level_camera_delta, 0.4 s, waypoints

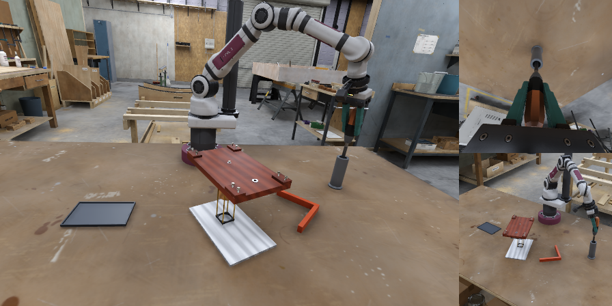R 406 198 741, 27 94 20, -60 -1 80, 29. Camera 407, 3 38 92, 100 -7 0

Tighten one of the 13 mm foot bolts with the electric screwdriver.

R484420485500500500471
